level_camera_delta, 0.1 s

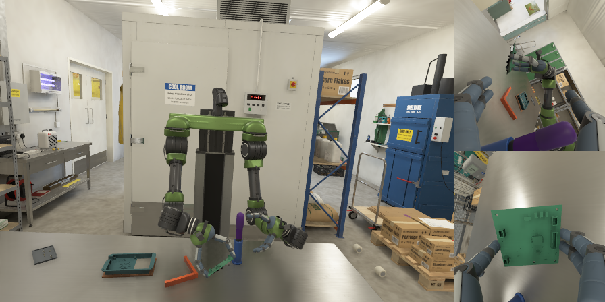R 6 533 778, 58 73 -36, -81 51 -29, 92, tips 0 -55 145, 12 54 146, -12 54 147. L 139 483 918, -85 0 -53, -26 -87 42, 118, tips 0 68 145, 12 -67 146, -12 -67 147. Base. Camera 1433, 1 17 99, 100 -6 0

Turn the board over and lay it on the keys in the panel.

R486496485482499510485t500508501i500493500m500494500 L500500500500500500499t500500500i500501500m500501500 B500500500
